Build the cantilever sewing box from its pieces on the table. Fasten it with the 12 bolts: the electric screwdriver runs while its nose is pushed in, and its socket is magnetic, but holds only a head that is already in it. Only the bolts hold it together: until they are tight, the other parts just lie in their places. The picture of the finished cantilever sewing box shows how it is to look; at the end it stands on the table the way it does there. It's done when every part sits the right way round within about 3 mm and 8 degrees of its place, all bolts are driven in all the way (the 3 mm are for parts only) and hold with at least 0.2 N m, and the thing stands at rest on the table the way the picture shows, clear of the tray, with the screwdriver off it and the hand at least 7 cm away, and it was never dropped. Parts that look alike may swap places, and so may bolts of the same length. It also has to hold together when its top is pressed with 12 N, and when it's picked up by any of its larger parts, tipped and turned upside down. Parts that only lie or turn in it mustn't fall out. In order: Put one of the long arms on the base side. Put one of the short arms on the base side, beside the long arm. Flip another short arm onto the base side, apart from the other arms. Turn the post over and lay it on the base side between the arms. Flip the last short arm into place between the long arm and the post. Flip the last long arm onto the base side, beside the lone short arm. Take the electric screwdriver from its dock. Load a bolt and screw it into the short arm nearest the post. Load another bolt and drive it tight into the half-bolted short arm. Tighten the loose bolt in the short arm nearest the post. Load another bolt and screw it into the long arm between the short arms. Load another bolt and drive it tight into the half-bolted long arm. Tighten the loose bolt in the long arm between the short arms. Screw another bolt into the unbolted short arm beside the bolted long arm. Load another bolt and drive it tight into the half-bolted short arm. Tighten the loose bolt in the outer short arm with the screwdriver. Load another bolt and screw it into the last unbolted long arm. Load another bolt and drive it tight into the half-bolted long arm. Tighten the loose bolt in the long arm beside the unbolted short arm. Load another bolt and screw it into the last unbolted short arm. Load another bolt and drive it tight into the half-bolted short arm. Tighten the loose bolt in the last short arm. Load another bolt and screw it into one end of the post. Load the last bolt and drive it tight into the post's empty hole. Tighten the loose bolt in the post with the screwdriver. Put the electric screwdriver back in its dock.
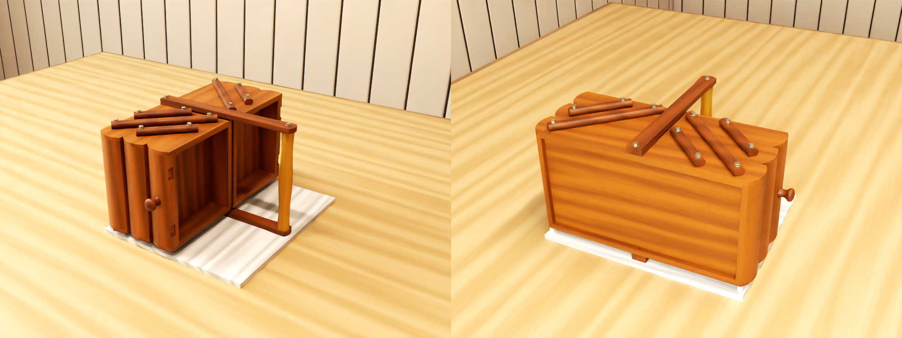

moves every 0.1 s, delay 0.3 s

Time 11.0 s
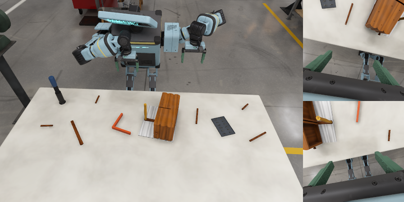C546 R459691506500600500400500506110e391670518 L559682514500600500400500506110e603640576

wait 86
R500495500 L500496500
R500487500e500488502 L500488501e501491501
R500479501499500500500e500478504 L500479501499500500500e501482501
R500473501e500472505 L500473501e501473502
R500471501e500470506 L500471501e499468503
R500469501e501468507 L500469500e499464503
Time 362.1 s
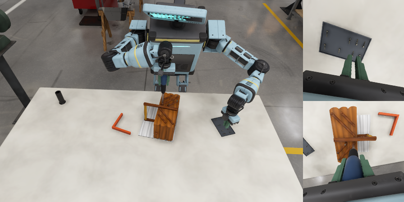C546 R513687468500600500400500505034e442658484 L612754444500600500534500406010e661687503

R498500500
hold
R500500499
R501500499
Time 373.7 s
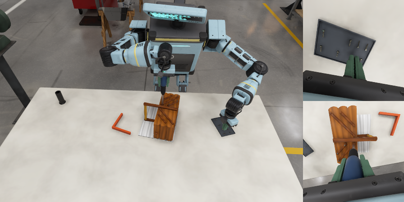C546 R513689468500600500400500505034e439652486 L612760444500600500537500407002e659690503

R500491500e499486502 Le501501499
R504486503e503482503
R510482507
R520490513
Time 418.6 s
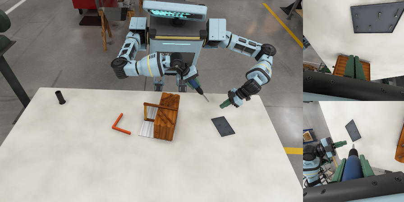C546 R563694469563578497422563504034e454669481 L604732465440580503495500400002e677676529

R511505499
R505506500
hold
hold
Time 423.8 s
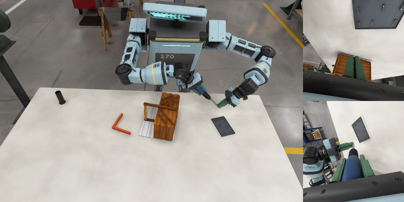C546 R572702467571571497429571503034e459678481 L600731466440580503495500400010e677678527

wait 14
L501499500
L504497500
R497497501 L508497499499502500500
R492491501 L513500497496505499500
R483484501500500502500 L514504495492511497500
R474479501500500507500 L512507494487519495500e499499496
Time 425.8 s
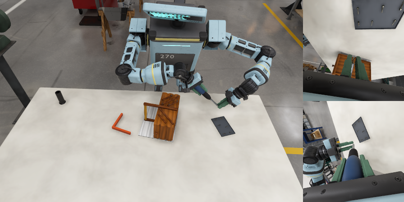C546 R572702467571571497429571504034e459678481 L601731466440580503495500400011e677678528

R468476502500500511500 L508509494484524494500
R465475505501500514500 L507508493483526493500
R463475506501500517500e490463501 L506508494483527493500
R463478507501500518500 L505507494484527494500
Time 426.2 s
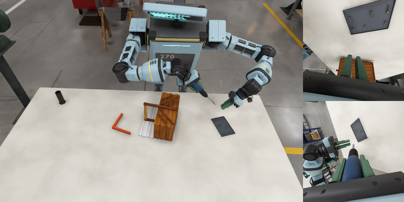C546 R565696468567574497426567504034e454674481 L606732464443582503478489403011e677677528

R463480507501500518500 L504507495485527494500
R463480507501500517500 L504507494485528493500
R463480507500500517500 L504508495486528493500
R462481507501500518500e495471507 L503507495488528493500
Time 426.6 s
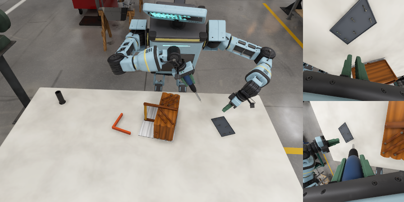C546 R550687470548588498412548504034e450659481 L609736461453588503441471425011e675679525

R462482507501500517500 L504507496489529493500
R462485507501500515500 L504507495489529493500
R465492507501500513500 L504509496490529493500
R471498506500500509500e487490508 L504506495490530493500
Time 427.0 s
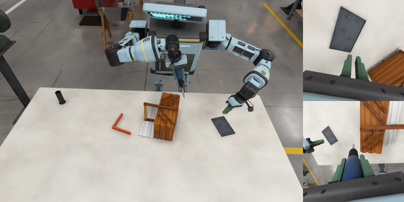C546 R534678473523597499403523505034e448647484 L610739459463593502413466463011e674681522

R478506504500500507500e487489508 L504506496491531493500
R486511502500500505500e491491506 L504507496492530493500
R493514502501500503500 L503509496493530493500
R498509501 L504505493493531493500
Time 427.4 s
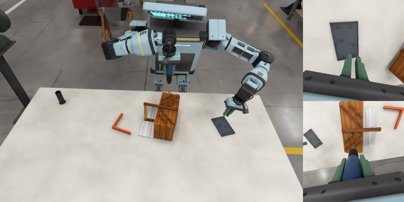C546 R519675476505600499400505505034e443641487 L612742457473596501404473510011e671682519

R499509501 L504508495495531492500
R500504500 L503508495496531492500e495501490
L504509495497531493500
L504510495498531493500
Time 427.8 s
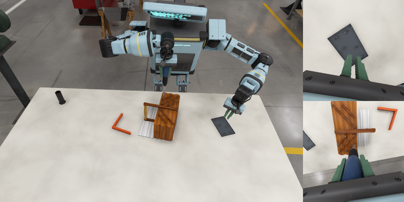C546 R515680477500600500400500505034e440640488 L614745455484599500417486554011e669684515

L503511495498527494500
L503515496499519495500
L502514497499511497500
L501507499500505499500
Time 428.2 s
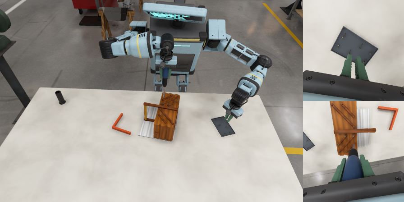C546 R515681477500600500400500505034e440641488 L615749452495600500450497586011e667685511

hold
L500500500
L500500500
hold
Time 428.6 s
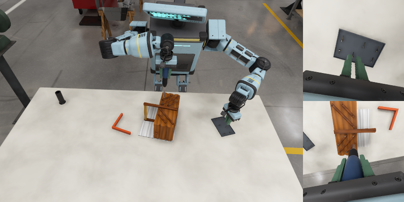C546 R515681477500600500400500505034e440641488 L616754451500600500468500595011e665687510

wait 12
R499501501
R499503502
R500503502
R500502501
hold
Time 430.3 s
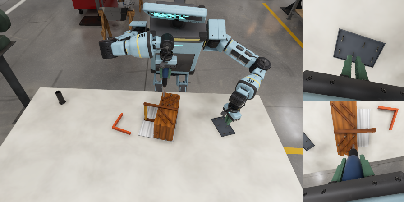C546 R515682477500600500400500505034e440641488 L616754451500600500468500595011e665687510

R500501500
R500501500
R500501500
R500501500
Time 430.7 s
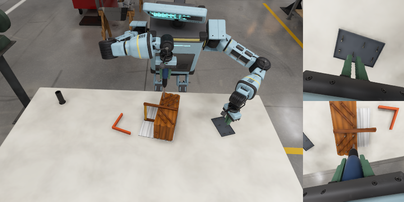C546 R515683477500600500400500505034e440642488 L616754451500600500468500595011e665687510

R500501500
hold
R500499500
hold
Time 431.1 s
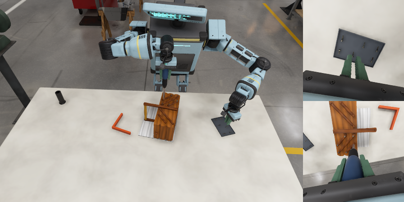C546 R515684477500600500400500505034e440642488 L616754451500600500468500595011e665687510

hold
hold
hold
hold
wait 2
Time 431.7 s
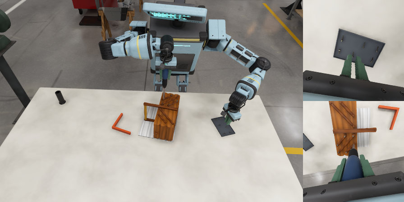C546 R515684477500600500400500505034e440642488 L616754451500600500468500595011e665687510

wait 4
R500499501
R499500502
R498500502
R498501502
hold
R500500499
R501500497
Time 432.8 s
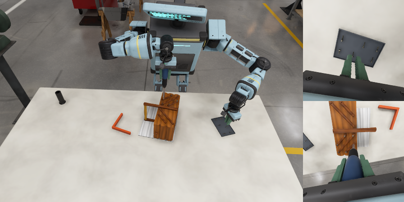C546 R515684478500600500400500505034e439642488 L616754451500600500468500595011e665687510

R501500497
R501500499
R501500501
R501500503
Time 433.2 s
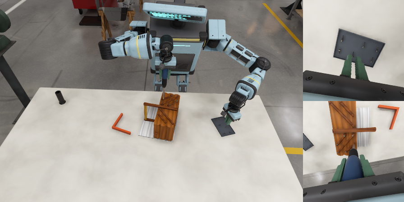C546 R515684478500600500400500505034e439643488 L616754451500600500468500595011e665687510

R501499503
hold
R499500499
hold
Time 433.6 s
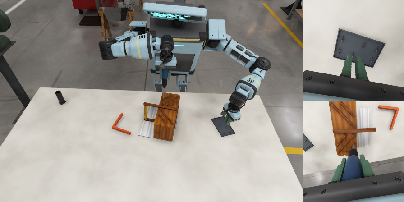C546 R515684478500600500400500505034e440642488 L616754451500600500468500595011e665687510

hold
hold
hold
Re505526492
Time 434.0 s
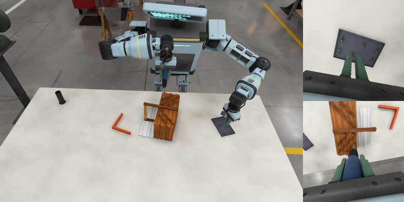C546 R515684478500600500400500505034e439643488 L616754451500600500468500595011e665687510

hold
R500501499
R500499500
hold
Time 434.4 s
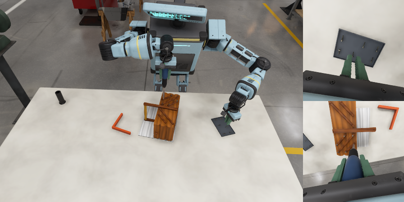C546 R515684478500600500400500505034e440647487 L616754451500600500468500595011e665687510

hold
hold
R499499499
hold
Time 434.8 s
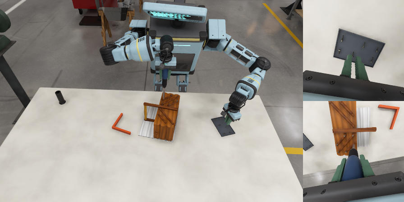C546 R515684478500600500400500505034e440649486 L616754451500600500468500595011e665687510

R498500499
hold
R500501500
R502501501
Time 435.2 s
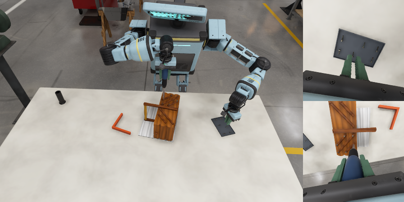C546 R515684478501600500400500505034e440649486 L616754451500600500468500595011e665687510

R503501501
R503500501
R501500501
R498500501
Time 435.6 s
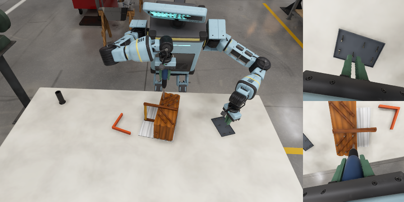C546 R515685478501600500400501505034e440650486 L616754451500600500468500595011e665687510

R497500501
R497500501
R499500500
R501500499
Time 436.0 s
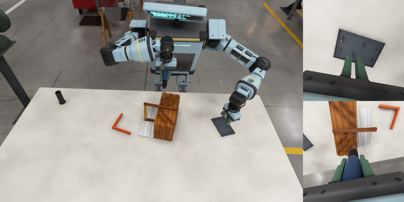C546 R515685478500600500400500505034e441650486 L616754451500600500468500595011e665687510

hold
hold
hold
hold
